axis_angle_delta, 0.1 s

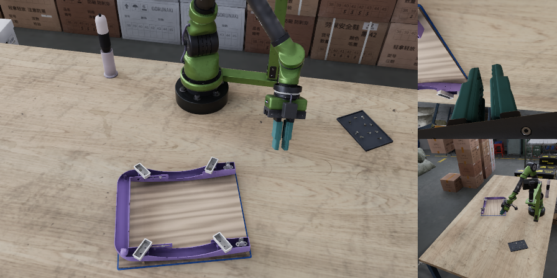R 289 261 124, 51 1 -86, -26 96 -14, 14. Camera 1114 230 961, -69 -13 -71, -18 98 0

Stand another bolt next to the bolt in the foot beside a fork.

position: -2.7 3.9 0.0; rotation: 0.13 0.14 0.98 8.7
